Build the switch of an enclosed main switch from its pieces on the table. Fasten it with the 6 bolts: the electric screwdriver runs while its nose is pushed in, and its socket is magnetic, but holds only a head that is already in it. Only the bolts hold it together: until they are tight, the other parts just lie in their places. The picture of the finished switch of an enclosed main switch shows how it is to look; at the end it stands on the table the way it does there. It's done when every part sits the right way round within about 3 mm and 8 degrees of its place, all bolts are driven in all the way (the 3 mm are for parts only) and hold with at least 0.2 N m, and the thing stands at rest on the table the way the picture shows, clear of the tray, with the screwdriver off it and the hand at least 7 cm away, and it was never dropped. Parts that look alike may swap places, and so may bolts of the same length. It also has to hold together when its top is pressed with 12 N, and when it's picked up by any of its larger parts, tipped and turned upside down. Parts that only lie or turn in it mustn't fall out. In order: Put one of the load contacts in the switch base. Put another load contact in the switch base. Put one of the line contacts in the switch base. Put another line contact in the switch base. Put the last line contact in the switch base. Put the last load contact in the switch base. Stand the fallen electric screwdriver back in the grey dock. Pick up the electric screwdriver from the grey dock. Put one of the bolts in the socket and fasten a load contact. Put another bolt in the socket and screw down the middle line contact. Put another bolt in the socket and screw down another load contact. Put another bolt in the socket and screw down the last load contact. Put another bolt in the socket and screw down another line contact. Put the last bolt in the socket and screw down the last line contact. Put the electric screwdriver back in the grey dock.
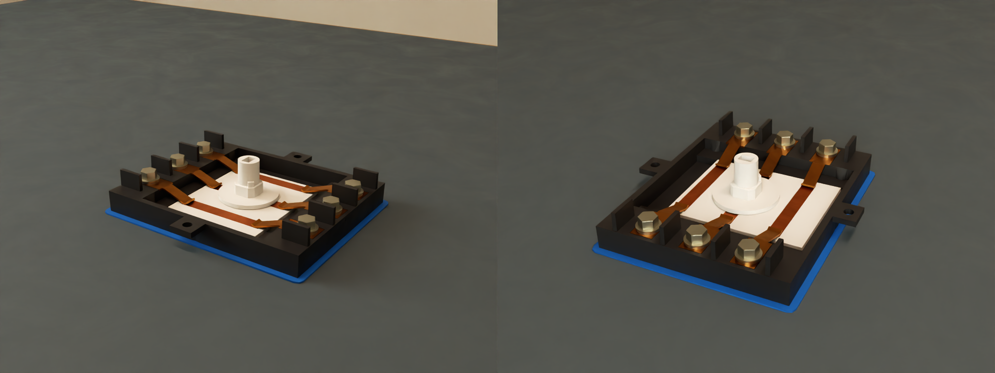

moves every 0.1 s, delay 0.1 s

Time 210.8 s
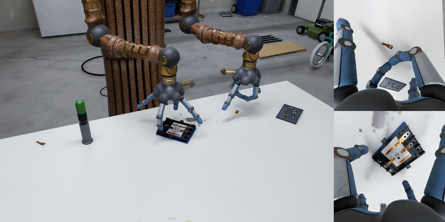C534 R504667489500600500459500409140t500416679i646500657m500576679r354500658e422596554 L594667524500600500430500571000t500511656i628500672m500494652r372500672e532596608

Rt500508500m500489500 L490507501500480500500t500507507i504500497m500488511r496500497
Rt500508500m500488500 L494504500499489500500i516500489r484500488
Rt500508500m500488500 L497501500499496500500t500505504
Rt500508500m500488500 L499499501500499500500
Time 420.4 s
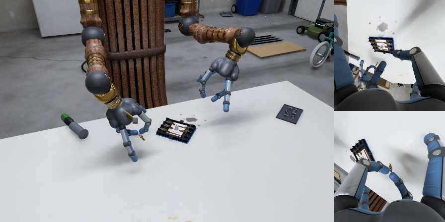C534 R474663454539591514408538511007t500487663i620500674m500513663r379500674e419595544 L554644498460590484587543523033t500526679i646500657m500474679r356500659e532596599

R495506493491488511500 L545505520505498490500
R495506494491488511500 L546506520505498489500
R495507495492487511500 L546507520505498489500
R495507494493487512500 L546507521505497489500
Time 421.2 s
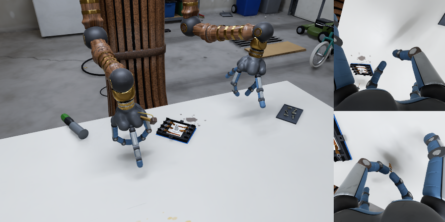C534 R469670447505600502405505469007t500487663i620500674m500513663r379500674e422595541 L596650517489599496594511533033t500526679i646500657m500474679r356500659e534596596

R499501499498497504500 L530503514503498492500
R499500501m500495496 L519502509502499494500
L510501505
L503500502
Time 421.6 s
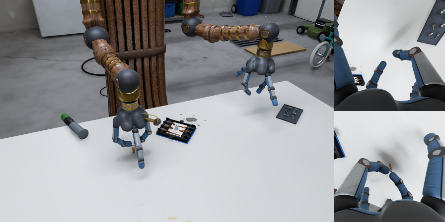C534 R469670446500600500406500465007t500487663i620500674m500513663r379500674e423595541 L608652523498600500594502535033t500526679i646500657m500474679r356500659e535596595

L500499501500499498500
hold
hold
hold
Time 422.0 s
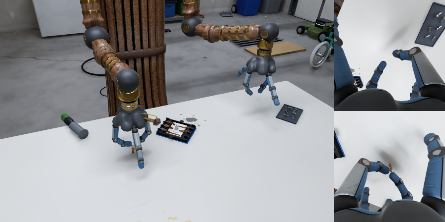C534 R469670447500600500406500465007t500487663i620500674m500513663r379500674e423595541 L609652523500600500593500536033t500526679i646500657m500474679r356500659e535596596

hold
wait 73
R499501500
R499503500
R499504501
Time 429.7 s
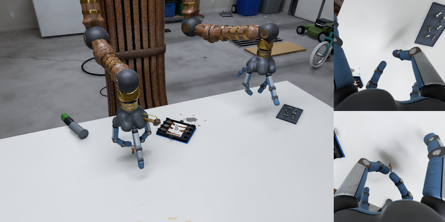C534 R469671446500600500406500465007t500487663i620500674m500513663r379500674e423595540 L609652523500600500593500536033t500526679i646500657m500474679r356500659e535596595

R499504501
R500504501
R500503501
R499502502
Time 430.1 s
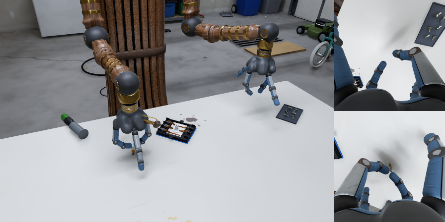C534 R469673446500600500406500465007t500487663i620500674m500513663r379500674e423595540 L609652523500600500593500536033t500526679i646500657m500474679r356500659e535596595

R498501504m500495497
R498501505
R498501506
R497501507
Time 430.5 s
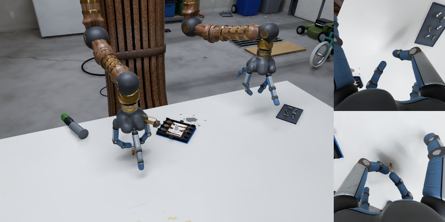C534 R468674448500600500406500465006t500487663i620500674m500513662r379500674e422595542 L609652523500600500593500536033t500526679i646500657m500474679r356500659e535596595

R496502507
R496502506
R497502507
R498503507
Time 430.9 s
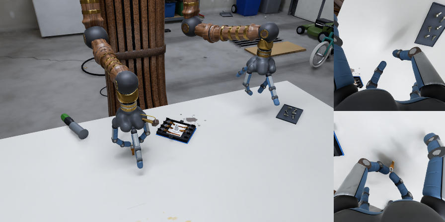C534 R467675451500600500406500465006t500487663i620500674m500513663r379500674e421595545 L609652523500600500593500536033t500526679i646500657m500474679r356500659e535596595

R498503506
R497503505
R497504505
R497505506
